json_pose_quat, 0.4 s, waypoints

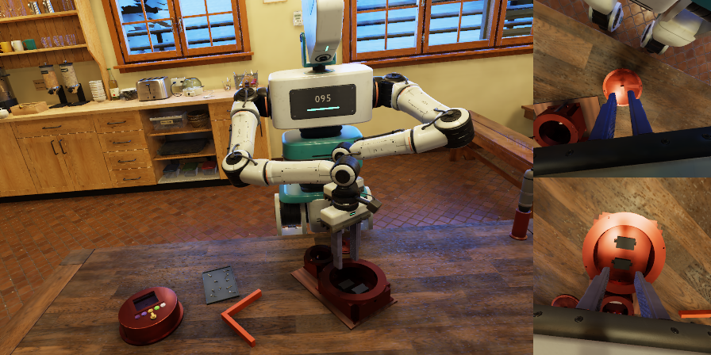R 464 12 115, 0 0 -100, 53 -85 0, 47. L 242 44 75, 1 -1 -100, -54 84 -1, 21. Base. Camera 1256 -121 718, -91 -7 -40, -3 99 -10
{"right": {"position": [0.464, 0.012, 0.115], "rotation": [0.002, 0.961, 0.278, 0.000], "gripper": 0.047}, "left": {"position": [0.242, 0.044, 0.075], "rotation": [0.004, -0.280, 0.960, -0.004], "gripper": 0.021}, "base": [0.000, 0.000, 0.000]}

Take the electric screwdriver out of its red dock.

{"right": {"position": [0.465, 0.012, 0.115], "rotation": [0.002, 0.962, 0.275, 0.001]}, "left": {"position": [0.242, 0.044, 0.083], "rotation": [0.000, -0.281, 0.960, -0.003]}, "base": [-0.001, 0.000, 0.000]}
